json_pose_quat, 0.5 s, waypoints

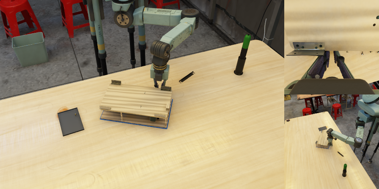R 676 28 785, 0 0 -100, -52 -85 0, 12. Base. Camera 1618 -373 1713, -70 23 -68, 34 94 -3
{"arm": {"position": [0.676, 0.028, 0.785], "rotation": [0.002, -0.963, 0.271, 0.001], "gripper": 0.012}, "base": [0.000, 0.000, 0.000]}

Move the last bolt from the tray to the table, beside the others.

{"arm": {"position": [0.675, 0.015, 0.869], "rotation": [-0.002, -0.994, 0.110, 0.012], "gripper": 0.030}}
